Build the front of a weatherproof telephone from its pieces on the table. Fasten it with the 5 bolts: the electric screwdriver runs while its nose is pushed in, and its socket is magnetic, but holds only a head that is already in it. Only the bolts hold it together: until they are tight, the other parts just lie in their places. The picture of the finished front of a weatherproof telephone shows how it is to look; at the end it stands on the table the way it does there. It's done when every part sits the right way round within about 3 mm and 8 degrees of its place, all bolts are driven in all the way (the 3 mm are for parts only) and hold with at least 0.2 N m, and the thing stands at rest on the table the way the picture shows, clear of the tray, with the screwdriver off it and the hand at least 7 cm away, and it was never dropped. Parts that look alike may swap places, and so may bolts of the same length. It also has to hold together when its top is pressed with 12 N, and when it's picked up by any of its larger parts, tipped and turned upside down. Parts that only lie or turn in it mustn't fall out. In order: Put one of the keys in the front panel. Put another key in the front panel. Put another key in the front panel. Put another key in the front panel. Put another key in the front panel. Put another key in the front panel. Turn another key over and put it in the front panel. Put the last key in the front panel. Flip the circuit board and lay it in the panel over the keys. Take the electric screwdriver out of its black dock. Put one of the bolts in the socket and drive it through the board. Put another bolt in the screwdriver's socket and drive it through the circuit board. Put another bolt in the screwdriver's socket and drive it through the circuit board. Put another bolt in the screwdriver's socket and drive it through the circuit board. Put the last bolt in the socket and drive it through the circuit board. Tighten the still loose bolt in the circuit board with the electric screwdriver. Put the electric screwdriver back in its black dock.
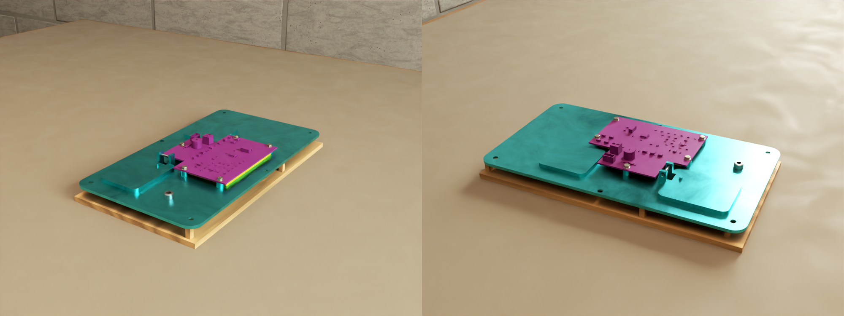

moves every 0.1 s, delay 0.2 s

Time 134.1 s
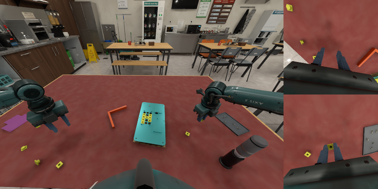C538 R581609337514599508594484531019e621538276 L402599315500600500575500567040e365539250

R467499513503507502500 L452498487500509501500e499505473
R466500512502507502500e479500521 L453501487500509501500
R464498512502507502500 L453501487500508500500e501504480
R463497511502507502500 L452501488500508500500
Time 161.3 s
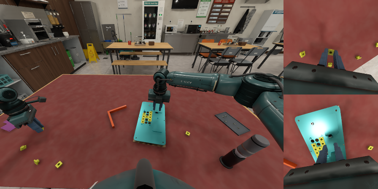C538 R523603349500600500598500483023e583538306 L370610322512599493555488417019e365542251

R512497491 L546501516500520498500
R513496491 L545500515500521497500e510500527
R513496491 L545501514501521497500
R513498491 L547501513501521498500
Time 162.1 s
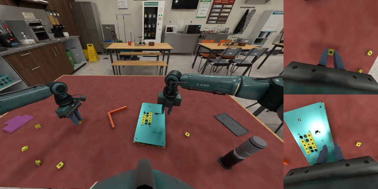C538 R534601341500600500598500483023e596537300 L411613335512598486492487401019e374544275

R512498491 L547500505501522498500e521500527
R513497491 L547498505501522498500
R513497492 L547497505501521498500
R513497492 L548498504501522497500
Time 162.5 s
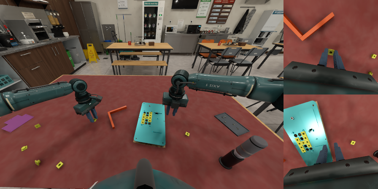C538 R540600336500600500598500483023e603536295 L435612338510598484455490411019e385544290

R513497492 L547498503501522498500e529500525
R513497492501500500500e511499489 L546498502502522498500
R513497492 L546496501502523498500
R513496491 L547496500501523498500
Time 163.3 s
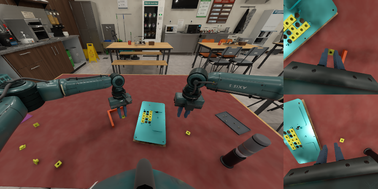C538 R551594329500600501598500482023e612532286 L475607339504598482410496457019e410543307

R513497491 L545499494501523498500
R513496492 L543499494502522499500
R512496492 L538501495502519499500e537499504
R511496493e508501489 L530504497501515499500
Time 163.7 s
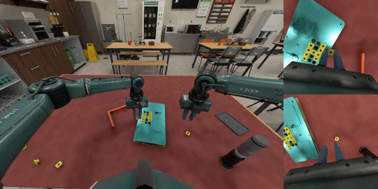C538 R557594325500600501598500482023e618533279 L498608336500598482400499496019e433545313

R509496494 L520507498500510499500
R507497494 L512508498500506499500
R506498496 L505506499
R504499498 L501506500
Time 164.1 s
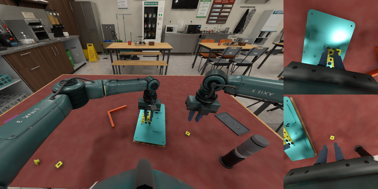C538 R562592322500600500598500482023e621533275 L510610335497599484401500517019e443546313

L499504501500500500500
L500501500
hold
hold
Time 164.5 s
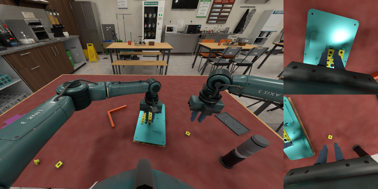C538 R563592321500600500598500482023e622533274 L511612335497599484402500518019e444547313

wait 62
L499501500
L499503500
L500505500
L500505501
L500504500501499500500
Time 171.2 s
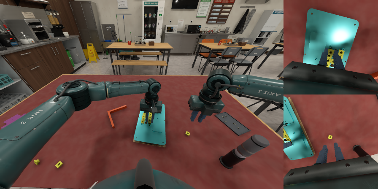C538 R563592321500600500598500482023e622533274 L510613335497599484402500518019e443548313

L500504500
L500503500501500499500
L500503500503500499500
L500502500506500499500e494495501
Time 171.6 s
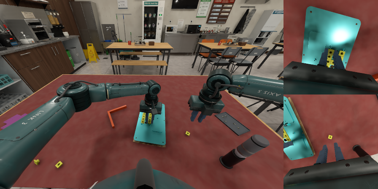C538 R563592321500600500598500482023e622533274 L510615335497599485402500517019e443549313

L499502500507500499500
L499502500508500499500
L499503500507500499500
L499503500504500499500
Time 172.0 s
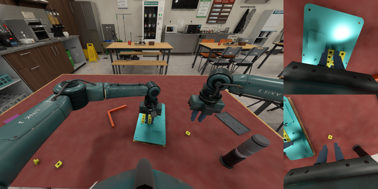C538 R563591321500600500598500482023e622533274 L510615335499600492402501518019e441547313

L499503500
hold
L499501500500500501500
hold
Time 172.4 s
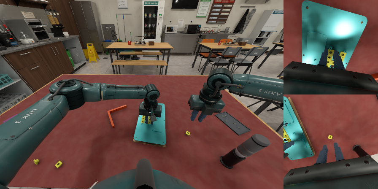C538 R563591321500600500598500482023e622533274 L510616335501600500402501518019e439547313

hold
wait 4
L499501500500500500515
L499501500500500500504
hold
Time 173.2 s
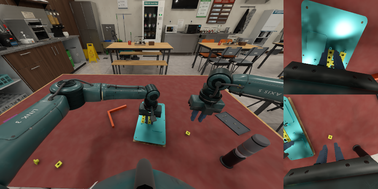C538 R563591321500600500598500482023e622533274 L510616335501600500402501518019e439547313

hold
hold
L501499500
L501498500
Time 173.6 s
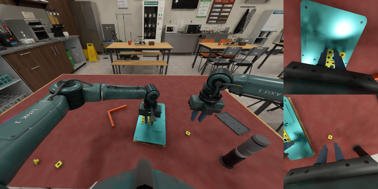C538 R563591321500600500598500482023e622533274 L510616335501600500402501518023e439547313

hold
R500500499 L500499500500500500500
hold
R500500500
hold
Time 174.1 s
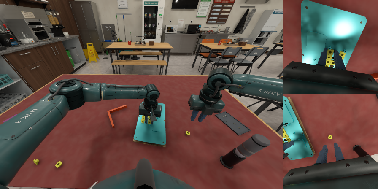C538 R563591321500600500598500482023e622533274 L510616335501600500402501518023e439546313

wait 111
L500499500
L500498500
L500495500
L500490500
L500486500
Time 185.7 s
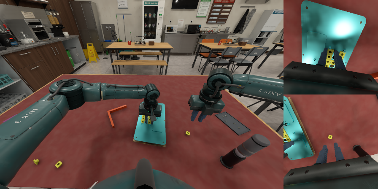C538 R563591321500600500598500482023e622533274 L510615335501600500402501518023e439546313

L500480500
L500475499
L500475500
L500478501e500486500
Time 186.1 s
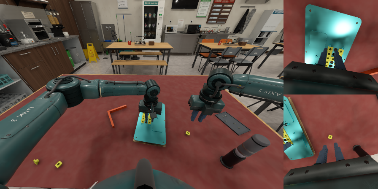C538 R563591321500600500598500482023e622533274 L510609335501600500402501518023e438543314

L500483500
L500489500
L500495500
hold
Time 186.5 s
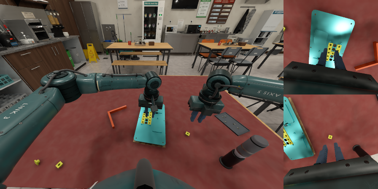C538 R563592321500600500598500482023e622533274 L510600335501600500402501518023e438539314

hold
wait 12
B500501500
B499504500
L500500500 B498508500
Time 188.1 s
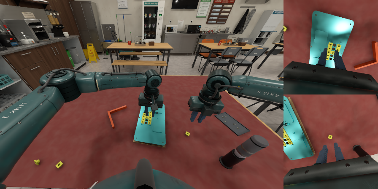C538 R563592321500600500598500482023e622533274 L510599335501600500402501518023e437538314

B498512500
B497515500
B496519500
B496523500
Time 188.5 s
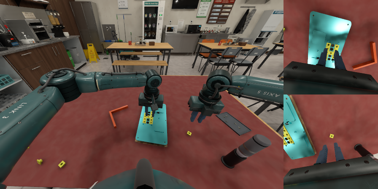C538 R563592321500600500598500482023e622533274 L510599335500600500402501518023e438538314

B495526500
B494529500
B494531499
B494533499
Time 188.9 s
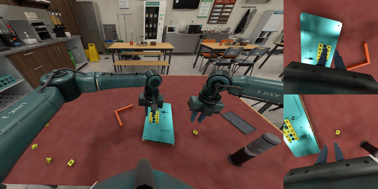C538 R563592321500600500598500482023e620533273 L510599335501600500402501518023e436538313

B494535500
B493536500
B493537500
B493537500
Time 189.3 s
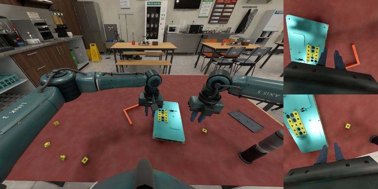C538 R563592321500600500598500482023e622533274 L510599335500600500402501518023e437538314

B493537500
B493537499
B493536499
B493534500
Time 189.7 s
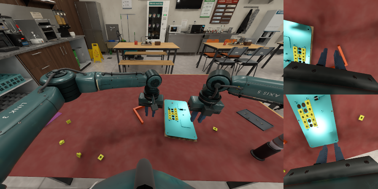C538 R563592321500600500598500482023e622533274 L510599335501600500402501518023e438538314

B494532500
B494530500
B495528500
B495525500
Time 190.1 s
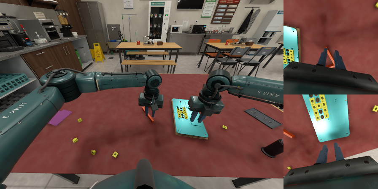C538 R563592321500600500598500482023e622533274 L510599335501600500402501518023e438538314

B496522500
B496518500
B497515500
B498511500
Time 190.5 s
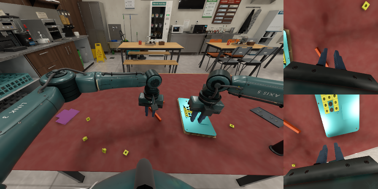C538 R563592321500600500598500482023e621533274 L510599335501600500402501518023e437538313

B499507500
hold
hold
hold
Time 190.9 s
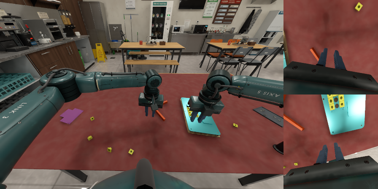C538 R563592321500600500598500482023e622533274 L510599335501600500402501518023e438538314

hold
hold
hold
hold
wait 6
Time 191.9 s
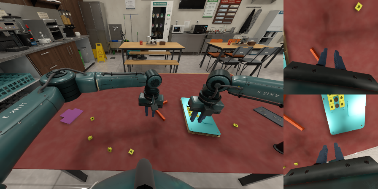C538 R563592321500600500598500482023e622533274 L510599335501600500402501518023e438538314

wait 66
R500500500500500500517
R497501499500498500500 L497499501
R492502498500496500500 L493498502
R483503495500493500500 L487496504
R476504493500490500500 L480493506
R468506491500486500500 L473491508
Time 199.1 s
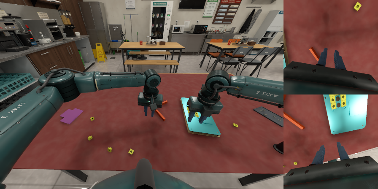C538 R561593320500600500599500485040e621533275 L509599335501600500402501518023e436538314

R461506489500482500500 L467489510
R457506487500480500500 L463488511
R456506486500479500500e472498528 L460488512e469492492
R456506486500478500500 L459488510
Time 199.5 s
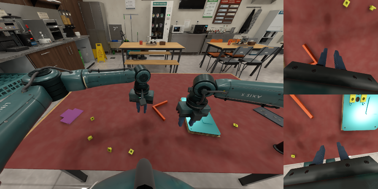C538 R548595317500600500600500507040e615534283 L497595339501600500402501518023e426537312

R456506487500478500500 L460489508
R455507487500479501500 L461491504
R454507486500479501500 L461493498
R454507486500479500500 L462497491e469497483
